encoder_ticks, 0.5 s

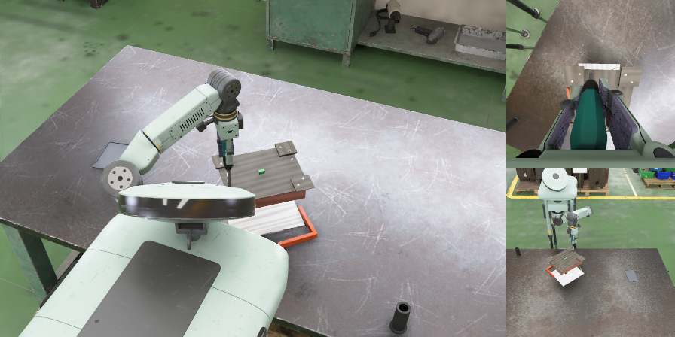R joints -75 116 68 95 61 108 -158, 648 163 320, -1 0 -100, 78 63 0, 27. Torso joints 616. Base. Camera -468 -399 1448, 67 29 -69, 39 -92 -1
1191,3363,2822,3131,2746,3273,250,27,616,0,0,2048

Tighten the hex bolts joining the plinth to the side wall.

1191,3363,2823,3132,2747,3272,250,0,616,0,0,2048
